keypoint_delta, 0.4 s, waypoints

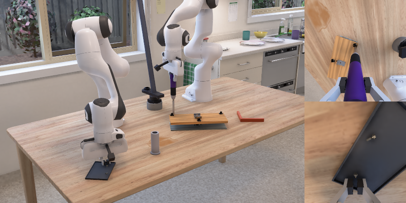R -224 748 1425, 0 100 0, -92 0 -40, 7. L 102 499 1906, -1 100 0, -36 0 93, 30. Camera 768, -1 31 95, 100 2 0

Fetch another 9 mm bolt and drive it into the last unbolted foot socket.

R500504500504500502496500498 L500498500511500472489500528
